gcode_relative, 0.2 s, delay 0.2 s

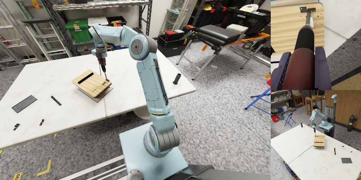R 620 184 273, -10 9 -99, -73 -69 1, 34. Base. Camera 11 159 673, 59 -21 -78, -34 -94 0

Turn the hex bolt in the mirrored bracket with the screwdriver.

G91 G1 X0.0 Y0.0 Z0.0 A0.0 B0.0 C0.0 S23.7
